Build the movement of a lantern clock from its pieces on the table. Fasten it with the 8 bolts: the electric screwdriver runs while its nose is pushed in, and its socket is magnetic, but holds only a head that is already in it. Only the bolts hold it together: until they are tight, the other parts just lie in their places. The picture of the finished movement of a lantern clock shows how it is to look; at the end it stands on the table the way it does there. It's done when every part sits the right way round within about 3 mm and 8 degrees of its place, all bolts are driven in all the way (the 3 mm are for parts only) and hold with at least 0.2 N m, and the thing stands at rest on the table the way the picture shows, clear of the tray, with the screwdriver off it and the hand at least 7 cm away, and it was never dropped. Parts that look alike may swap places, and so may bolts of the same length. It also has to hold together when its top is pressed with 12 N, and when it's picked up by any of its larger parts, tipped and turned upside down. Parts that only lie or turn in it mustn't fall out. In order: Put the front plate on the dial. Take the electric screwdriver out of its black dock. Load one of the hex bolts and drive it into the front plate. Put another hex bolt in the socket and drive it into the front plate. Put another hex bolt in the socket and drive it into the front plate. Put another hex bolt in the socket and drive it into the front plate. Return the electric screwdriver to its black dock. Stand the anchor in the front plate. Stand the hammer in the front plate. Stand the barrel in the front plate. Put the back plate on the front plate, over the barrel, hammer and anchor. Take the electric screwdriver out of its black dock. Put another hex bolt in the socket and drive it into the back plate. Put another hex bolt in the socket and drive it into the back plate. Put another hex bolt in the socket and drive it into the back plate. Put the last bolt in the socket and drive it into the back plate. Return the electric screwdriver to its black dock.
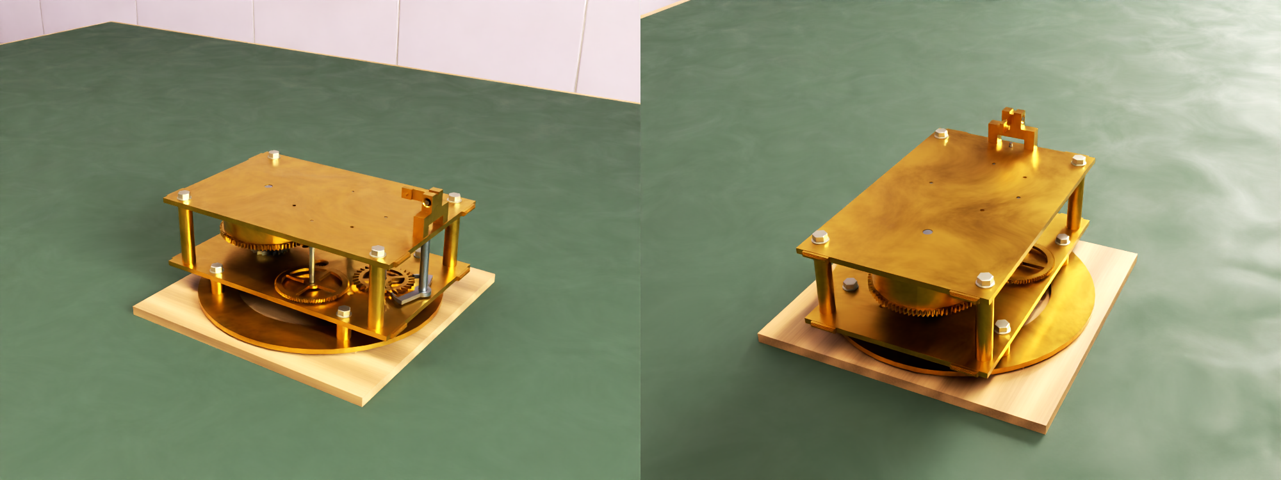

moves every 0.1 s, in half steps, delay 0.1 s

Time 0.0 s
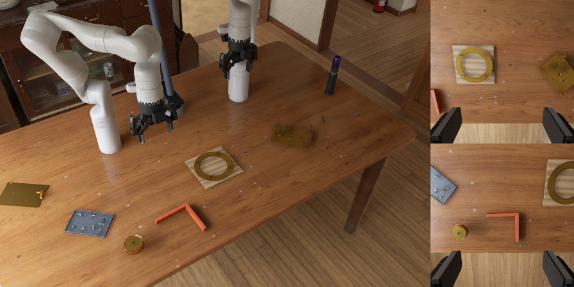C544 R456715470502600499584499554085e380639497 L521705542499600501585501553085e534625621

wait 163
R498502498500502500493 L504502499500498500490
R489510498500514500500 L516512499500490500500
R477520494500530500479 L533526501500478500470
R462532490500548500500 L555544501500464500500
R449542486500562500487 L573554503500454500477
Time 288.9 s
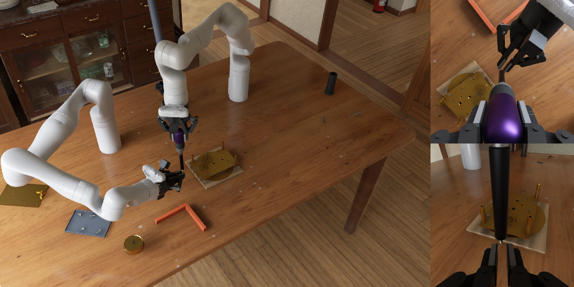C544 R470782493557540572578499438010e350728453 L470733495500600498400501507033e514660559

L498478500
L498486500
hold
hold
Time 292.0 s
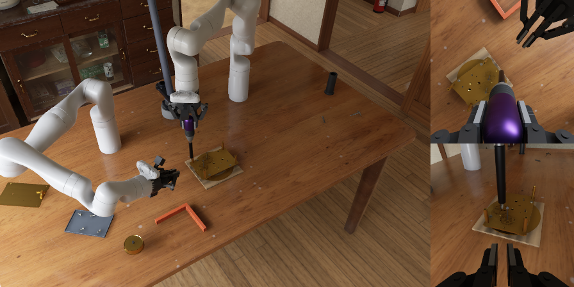C544 R464773487555549568576505435010e348707456 L482730510501600498400501507033e529644575

R467502481477524556500 L562496581
R465506481476526554500 L562496581500500500500
R464504479474530553500 L565494581
R467504481473532549500 L558508572500500500500
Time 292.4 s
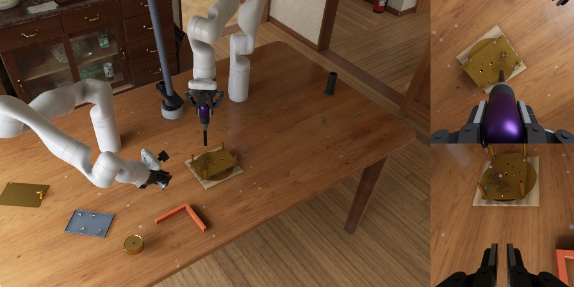C544 R456774482539578549557521420010e358673467 L495730527500600497400500507033e539633594

R467502481471532545500 L546530558
R469504485472530541500 L528552536
R471502484471530537500 L515560516
R471502482471530533500 L503558504
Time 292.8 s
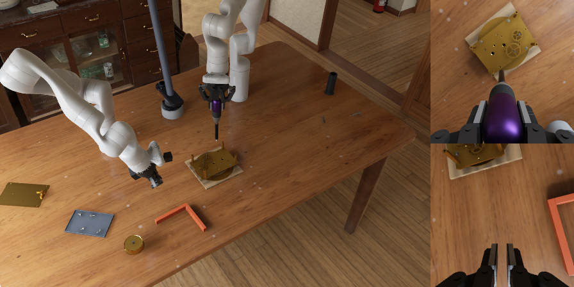C544 R448775478520595524530518406010e374650483 L503737537499600497400500507033e541631601

R473498484470528531500 L498550502
R476498488474524524500 L498530500e508508485
R482498491479520520500 L500512500
R489500494486512512500
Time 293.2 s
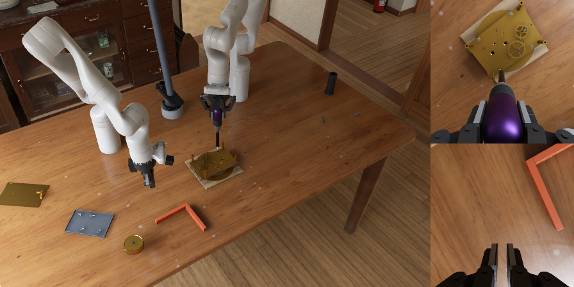C544 R442775474503600503508503400010e388639496 L503747538500600497400500507033e542632597

R497500496493504505500
hold
hold
R500500502
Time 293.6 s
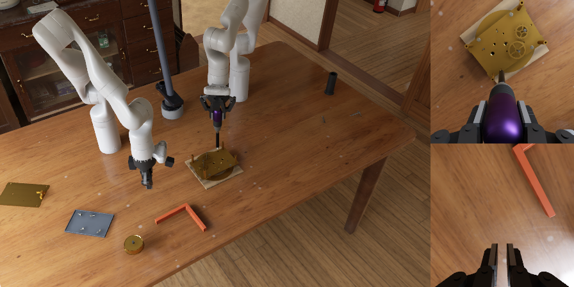C544 R441775474499600499505499400010e390638497 L503747538500600497400500507033e542632597

hold
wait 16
L500506498
L500516498
L500516500
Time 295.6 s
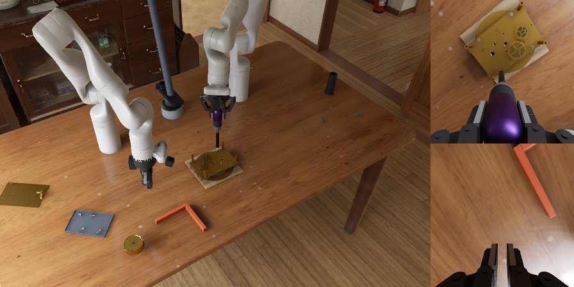C544 R441775474499600499505499400010e390638497 L503748537500600497400500507033e542633596

L502508500
hold
L500502500
hold
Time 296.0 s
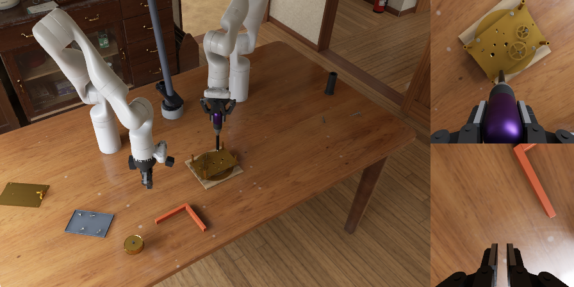C544 R441775474499600499505499400010e390638497 L503750537500600497400500507033e542633595

L500502502
hold
hold
hold
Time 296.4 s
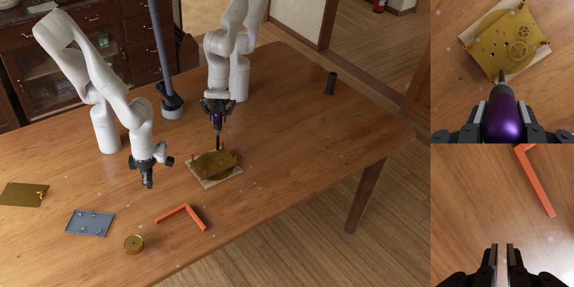C544 R441775474499600499505499400010e390638497 L504750538500600497400500507033e542633595

L498498500
hold
hold
hold
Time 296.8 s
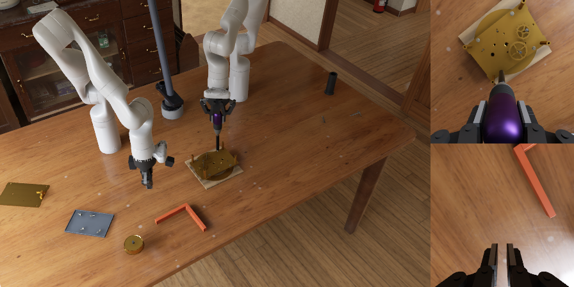C544 R441775474499600499505499400010e390638497 L503750537500600497400500507033e542633595

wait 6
L500502500
L500508500
L500514500
L500514500
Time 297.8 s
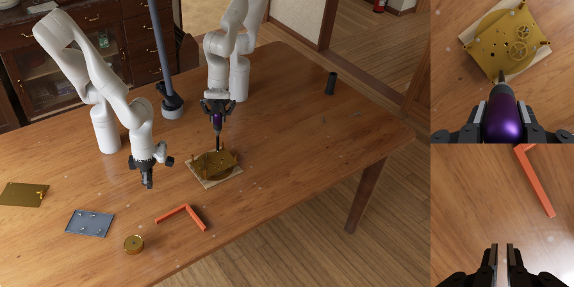C544 R441775474499600499505499400010e390638497 L503752537500600497400500507033e542633595

hold
hold
hold
L500508502500500502500
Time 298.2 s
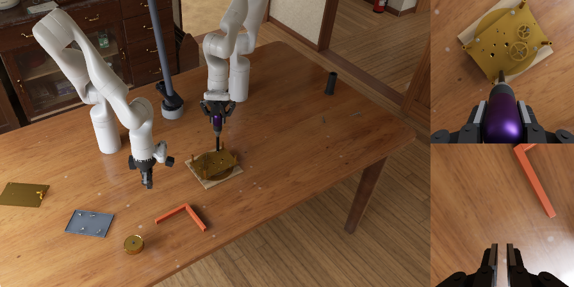C544 R441775474499600499505499400010e390638497 L503752537500600497400500507033e542634594

hold
L500510500e494500501
L500512500
L498514502
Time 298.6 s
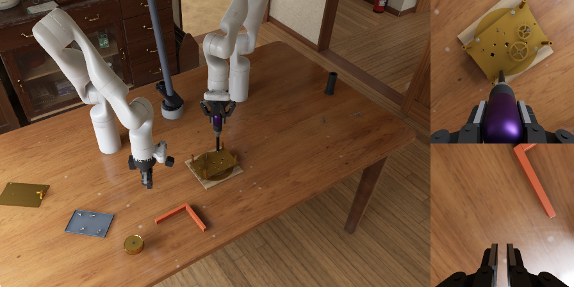C544 R441775474499600499505499400010e390638497 L504753537500600497400500507033e541633594

L498514502
L498514502
L500514500
L500516502
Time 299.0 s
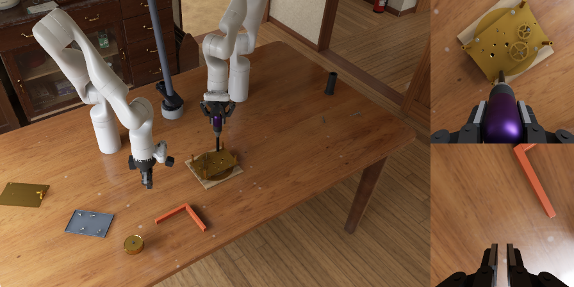C544 R441775474499600499505499400010e390638497 L503753537501600497400501507033e540633594

hold
hold
hold
hold
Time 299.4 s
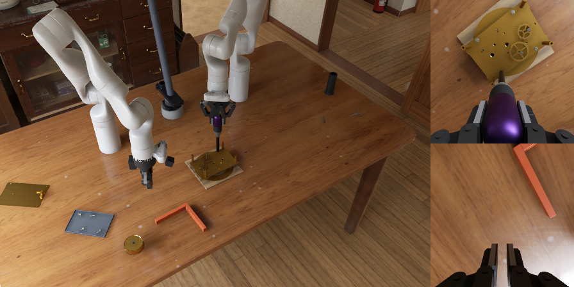C544 R441775474499600499505499400010e390638497 L503753537500600497400501507033e541633594

hold
hold
hold
hold
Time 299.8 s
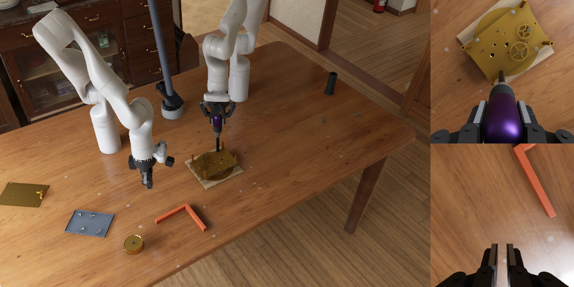C544 R441775474499600499505499400010e390638497 L503753537500600497400501507033e541634594

hold
Le486498502
L500514500
hold
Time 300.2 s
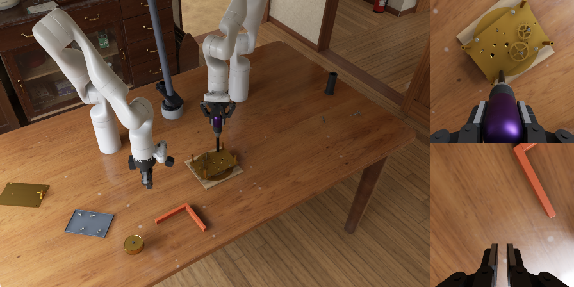C544 R441775474499600499505499400010e390638497 L503754537500600497400500507033e539633594

L498514502
hold
hold
L500516502
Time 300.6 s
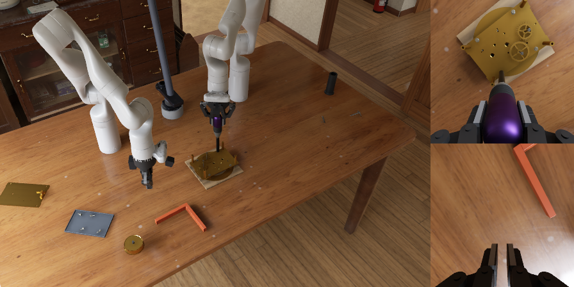C544 R441775474499600499505499400010e390638497 L503754537501600497400501507033e538633594

hold
hold
hold
hold
hold
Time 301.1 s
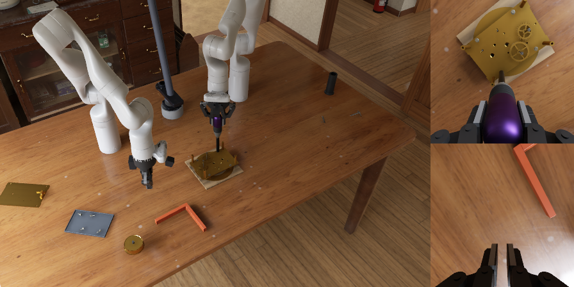C544 R441775474499600499505499400010e390638497 L503754537500600497400501507033e538633594

hold
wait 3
Le490498500
hold
hold
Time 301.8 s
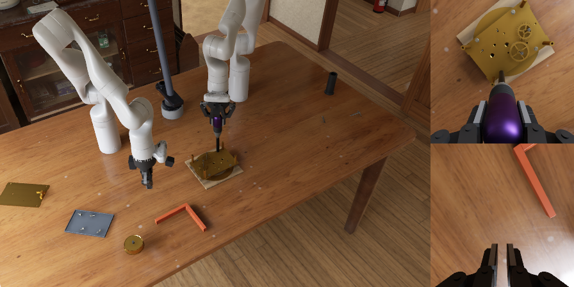C544 R441775474499600499505499400010e390638497 L503754537500600497400500507033e537633595

hold
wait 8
L498512502
L498502502
L498488502
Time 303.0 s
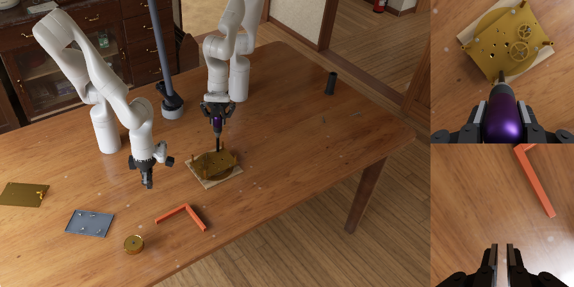C544 R441775474499600499505499400010e390638497 L503753537500600497400501507033e537632595

L500468500
L500444500
L504414497
L519406503
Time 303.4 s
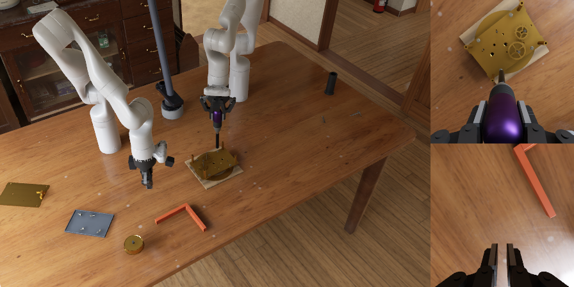C544 R441775474499600499505499400010e390638497 L503743537499600497400500507033e537630601

L548420511
L574444519
L593472524
L600488529
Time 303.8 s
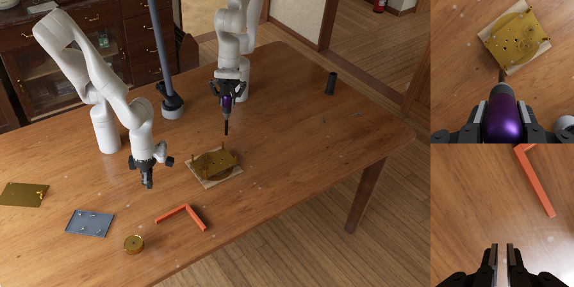C544 R441775474499600499505499400010e390638497 L517730541499600497400500507033e539627613

L604496532
L605494534
L603494536
L602494541
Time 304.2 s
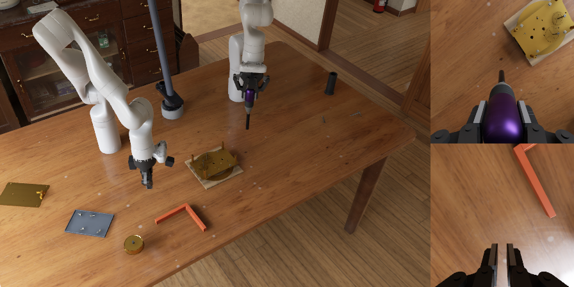C544 R441775474499600499505499400010e390638497 L539730548499600497400499507033e540625623

L599494547
L599496551
L594496554
L592498558
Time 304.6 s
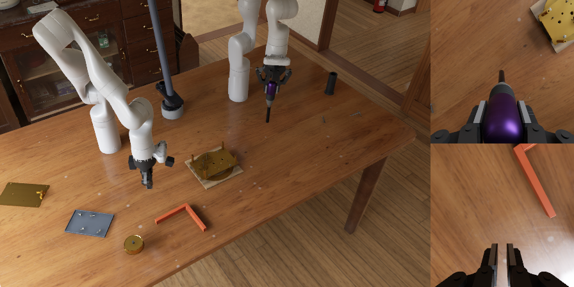C544 R441775474499600499505499400010e390638497 L559729559499600497400499507033e538624630

L589496561
L587496563
L583496566
L582498570
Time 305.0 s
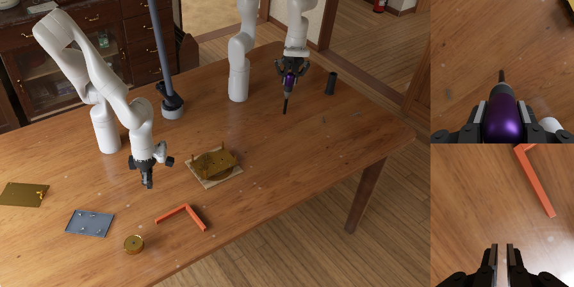C544 R441775474499600499505499400010e390638497 L578728572499600497400500507033e537624634

L580496572
L580494572
L578496573
L576498573
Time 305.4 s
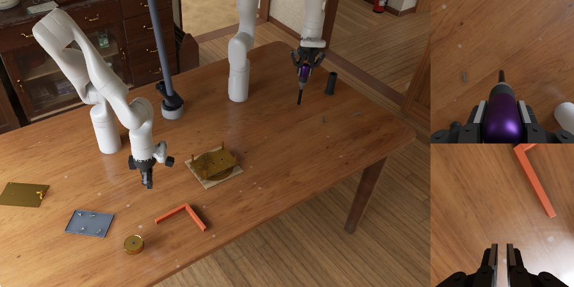C544 R441775474499600499505499400010e390638497 L595728588499600497400500507033e537624635

L575494575
L573492578
L571492578500498500500
L571494578
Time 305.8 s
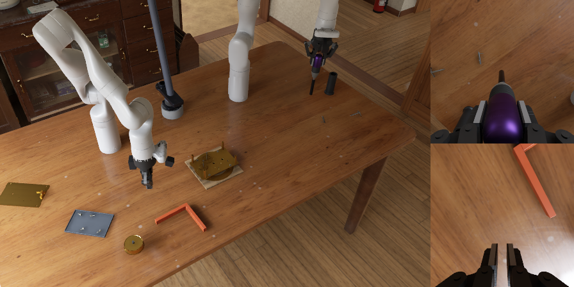C544 R441775474499600499505499400010e390638497 L610727604499600497400499507033e542624634

L571494580500500500500
L568494584
L564494587
L562494587e547510515
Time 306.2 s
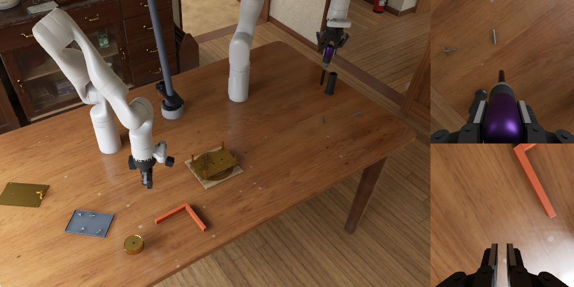C544 R441775474499600499505499400010e390638497 L625726622499600496400499507033e551625635

L562494585
L562494585
L562492585
L555494576
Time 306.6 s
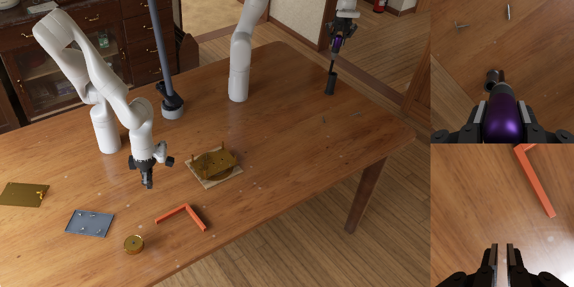C544 R441775474499600499505499400010e390638497 L638725640499600496400499507033e562628638

L536508551
L518518525
hold
L500502502
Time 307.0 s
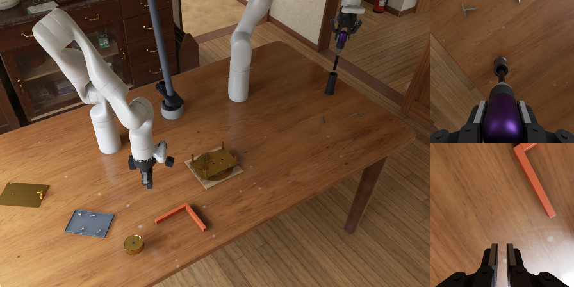C544 R441775474499600499505499400010e390638497 L643727647499600496400499507033e567630640

hold
hold
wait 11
L500502500
L502516498
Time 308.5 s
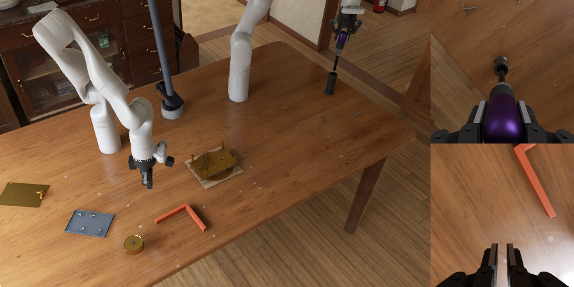C544 R441775474499600499505499400010e390638497 L643727647499600497400499507033e567630640

L502532498
L500552498
L496562501
L496566499
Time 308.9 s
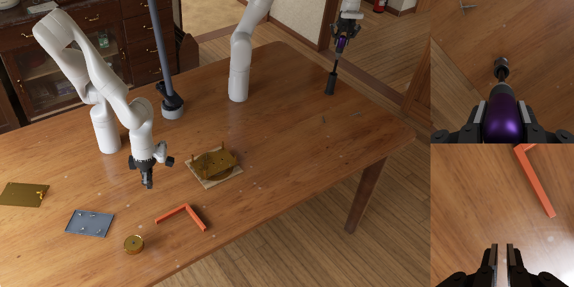C544 R441775474499600499505499400010e390638497 L643735647499600497400499507033e570631640

L498564500
L502558498
L502550500
L502534500
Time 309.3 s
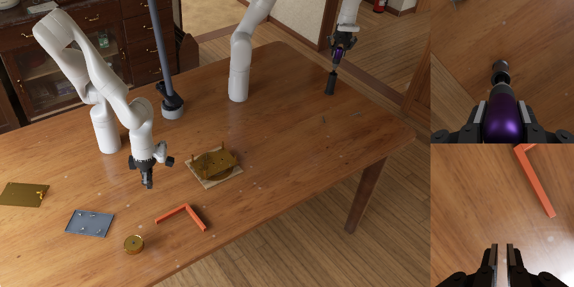C544 R441775474499600499505499400010e390638497 L643749646499600497400499507033e575633640

L500526500
L502518502
L498518502
L498518502
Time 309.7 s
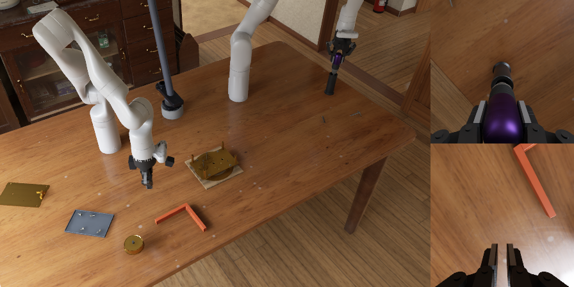C544 R441775474499600499505499400010e390638497 L643755647499600497400499507033e577635640

L500514500
L500510500
hold
hold
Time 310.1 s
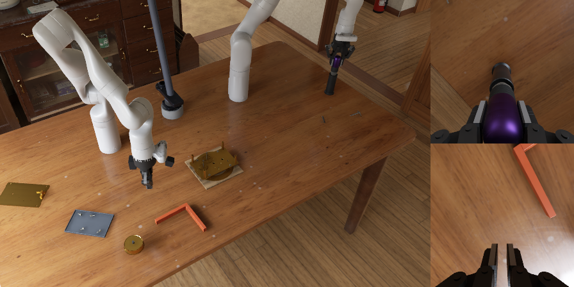C544 R441775474499600499505499400010e390638497 L643758647499600497400500507033e578635641

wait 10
L498500500500500502514
L498500500500500502507
hold
hold
hold
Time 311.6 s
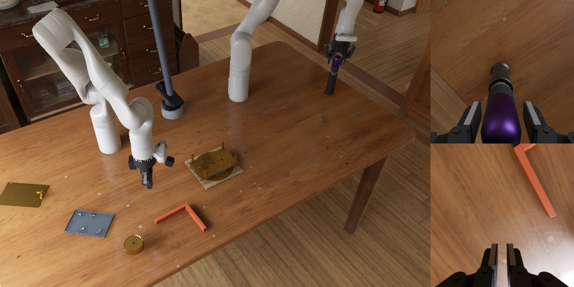C544 R441775474499600499505499400010e390638497 L642758647499600497400499507040e578635641

hold
L502500500500500500512
hold
hold
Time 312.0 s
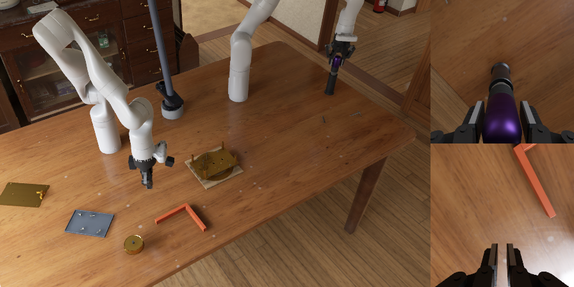C544 R441775474499600499505499400010e390638497 L643758647499600497400499507052e578635641

hold
L500490500
L500472500
L502444500
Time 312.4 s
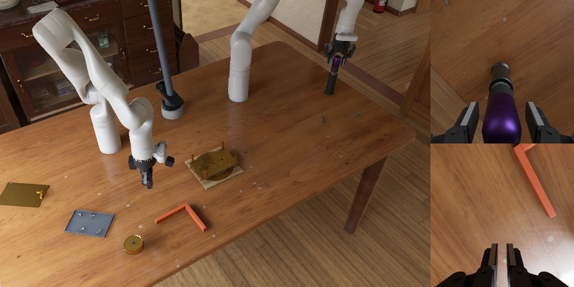C544 R441775474499600499505499400010e390638497 L643755647499600497400499507053e577635641

L502420500500500500505
L500418500500500500503
L500436502
L500464502
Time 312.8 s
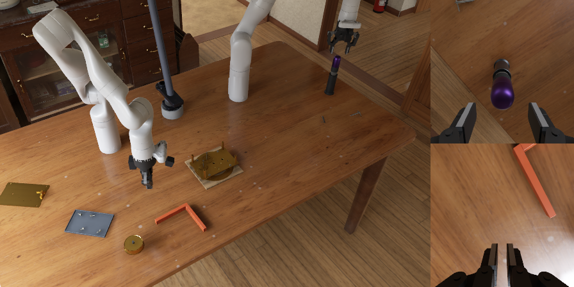C544 R441775474499600499505499400010e390638497 L643740647499600497400499507055e571632640

L500484502
hold
hold
hold
hold
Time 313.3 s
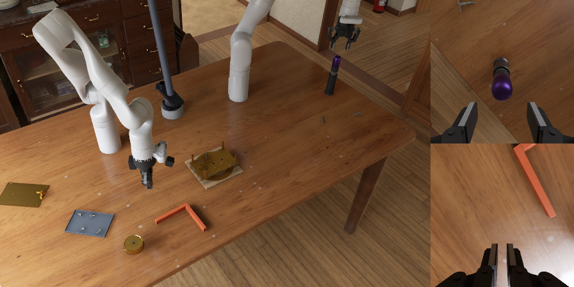C544 R441775474499600499505499400010e390638497 L643738647499600497400499507056e570632640

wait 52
L502502498500502500492
L506510489500510498500
L512524474501520494474
L519540456503534491500
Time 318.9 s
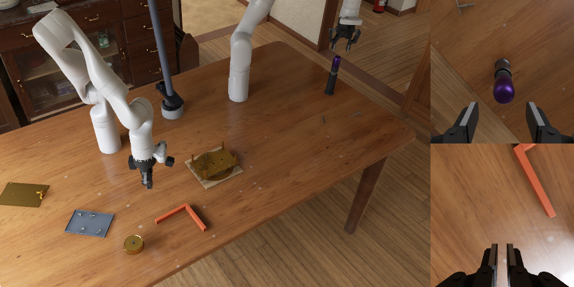C544 R441775474499600499505499400010e390638497 L644740645500600497401501514032e571632640

L525550441504546489484
L530556432504552489500
L533558430506554487500
L534562432508554487500
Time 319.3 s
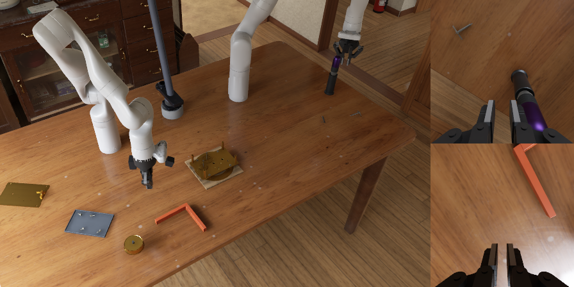C544 R441775474499600499505499400010e390638497 L651752631507600499412507548017e576634637

L531562430510554486497
L532560432510554488500
L531558430510554488500
L532558432512554488500
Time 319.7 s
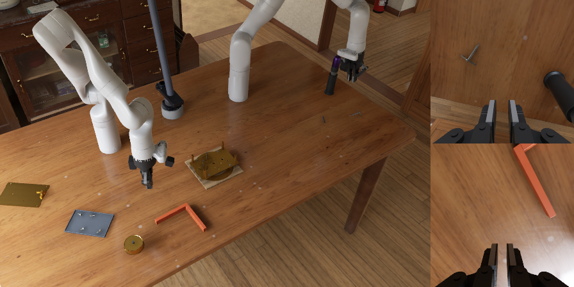C544 R441775474499600499505499400010e390638497 L658764617515599502438508578014e584639631

L531558430515552490500
L530558434515550490500
L525556443513544490500
L515550465509528493500
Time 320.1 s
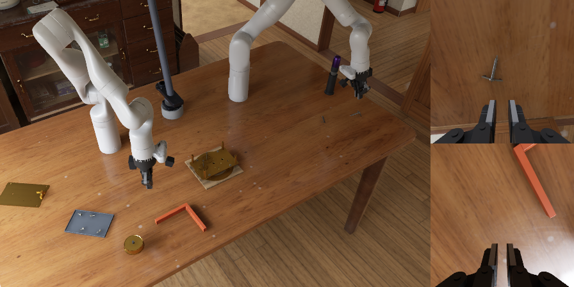C544 R441775474499600499505499400010e390638497 L664777603523597504471503596014e592645622

L508538487
L504520499502502498500
hold
hold
